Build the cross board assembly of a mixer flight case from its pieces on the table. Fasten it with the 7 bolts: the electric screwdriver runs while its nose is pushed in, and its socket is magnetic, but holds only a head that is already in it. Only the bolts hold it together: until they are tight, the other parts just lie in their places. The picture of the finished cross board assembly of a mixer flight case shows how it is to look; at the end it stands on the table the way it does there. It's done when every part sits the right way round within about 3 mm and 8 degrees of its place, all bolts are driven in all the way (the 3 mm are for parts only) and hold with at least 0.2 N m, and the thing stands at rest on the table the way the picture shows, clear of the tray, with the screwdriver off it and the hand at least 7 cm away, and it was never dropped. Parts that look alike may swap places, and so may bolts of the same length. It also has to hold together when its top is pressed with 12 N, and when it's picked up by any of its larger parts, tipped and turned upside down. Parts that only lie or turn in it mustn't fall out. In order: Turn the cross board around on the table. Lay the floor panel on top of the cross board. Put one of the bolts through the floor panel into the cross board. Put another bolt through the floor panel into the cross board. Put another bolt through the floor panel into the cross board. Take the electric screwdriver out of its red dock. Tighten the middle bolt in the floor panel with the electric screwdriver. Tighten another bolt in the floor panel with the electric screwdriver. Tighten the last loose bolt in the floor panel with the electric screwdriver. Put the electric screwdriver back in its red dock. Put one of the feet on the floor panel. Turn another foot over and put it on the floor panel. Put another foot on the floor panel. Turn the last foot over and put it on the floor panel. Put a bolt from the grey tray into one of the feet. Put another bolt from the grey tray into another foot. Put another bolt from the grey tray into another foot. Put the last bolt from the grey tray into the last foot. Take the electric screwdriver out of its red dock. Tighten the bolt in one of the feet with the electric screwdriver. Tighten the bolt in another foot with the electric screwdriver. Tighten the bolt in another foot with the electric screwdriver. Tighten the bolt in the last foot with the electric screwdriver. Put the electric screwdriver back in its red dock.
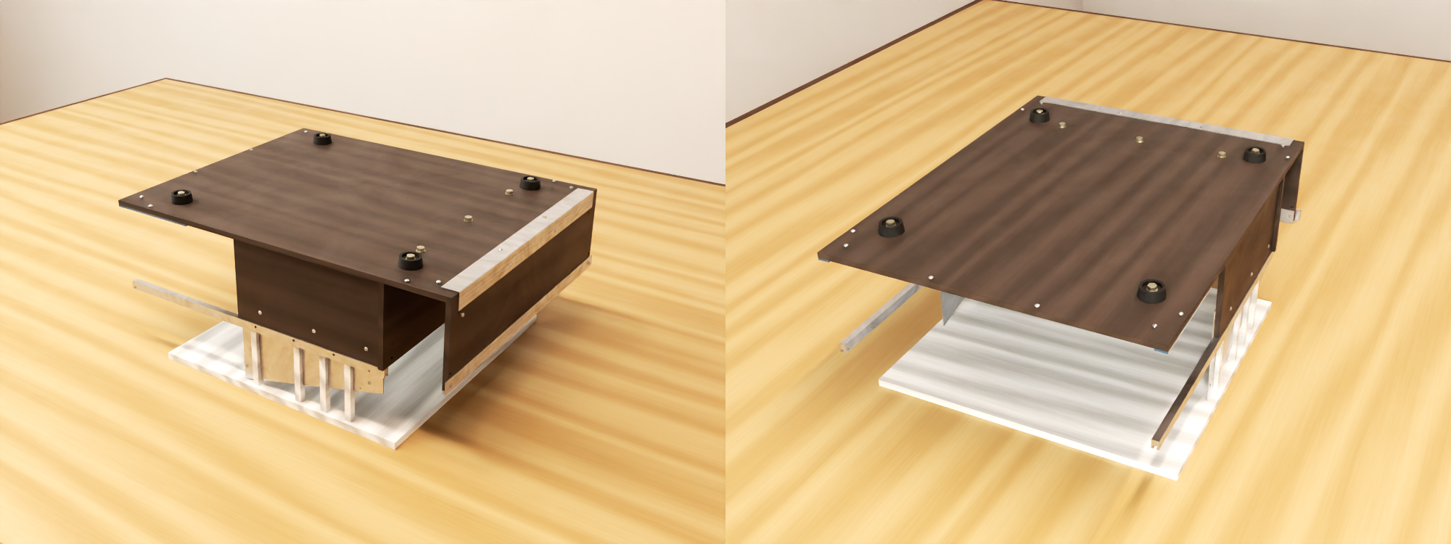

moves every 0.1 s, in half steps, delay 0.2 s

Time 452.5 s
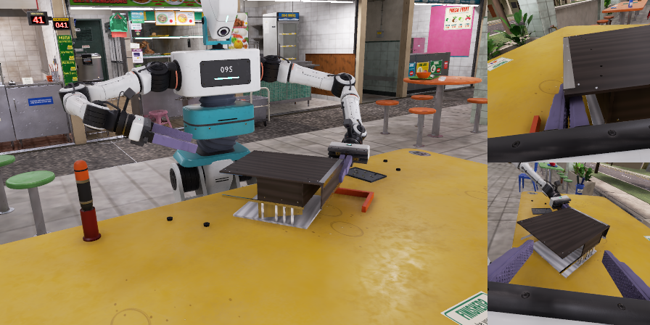C517 R463570523591535521522500403128e362541573 L569605534457530415410499545004e602548657

L500500500500500500515
L500500500500500500506
hold
hold
hold
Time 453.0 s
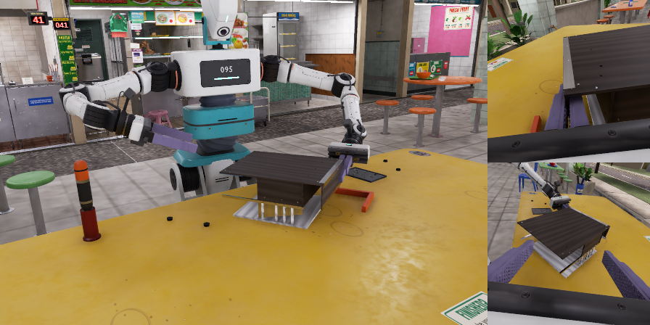C517 R463570523591535521522500403128e362541573 L569605534457530415411500545004e602548657

hold
hold
hold
hold
hold
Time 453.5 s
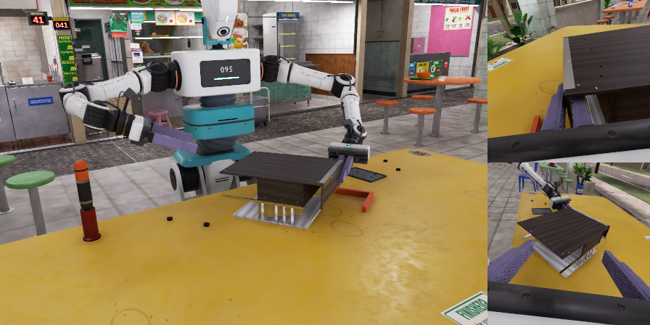C517 R463570523591535521522500403128e362541573 L570605534457530415411499545010e602548657

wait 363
L500500500500500500514
hold
hold
hold
hold
L505496509
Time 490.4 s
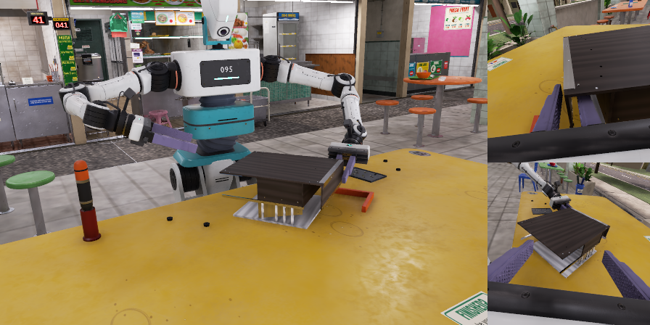C517 R463570523591535521522500403128e362541573 L570605534457530415410499545024e602548656

L513492523
L523484544
L530476563
L541478576
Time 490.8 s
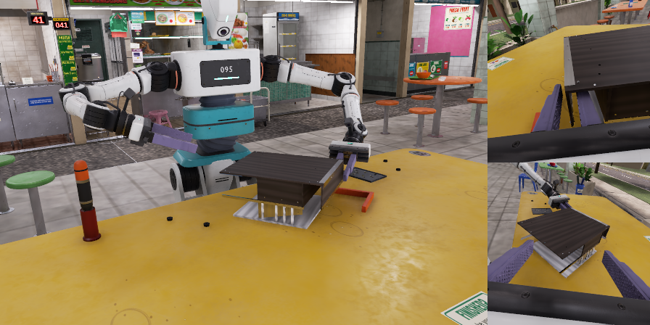C517 R463570523591535521522500403128e362541573 L571604538457530415410499544024e603547659

L548484581500502500488
L542494568505502495500
L532502549515502488500
L534510546528504479500
